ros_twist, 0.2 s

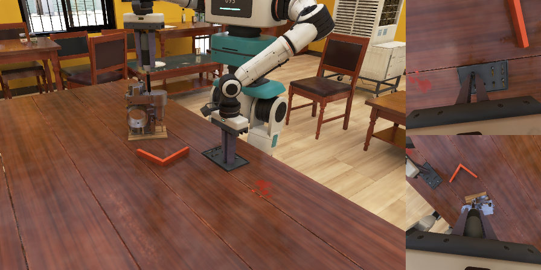R 527 -68 292, 1 1 -100, 50 -87 -1, 30. L 481 276 15, -4 1 -100, -21 -98 0, 12. Base. Camera 1214 818 553, -67 -60 -44, -67 74 1

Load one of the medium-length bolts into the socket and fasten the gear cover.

right_twist: {linear: {x: -0.002, y: 0.002, z: -0.029}, angular: {x: 0.00, y: 0.00, z: 0.00}}
right_gripper: {position: 0.000}
left_twist: {linear: {x: 0.000, y: 0.000, z: 0.000}, angular: {x: 0.00, y: 0.00, z: 0.00}}
left_gripper: {position: 0.000}
cmd_vel: {linear: {x: 0.000, y: 0.000}, angular: {z: 0.00}}
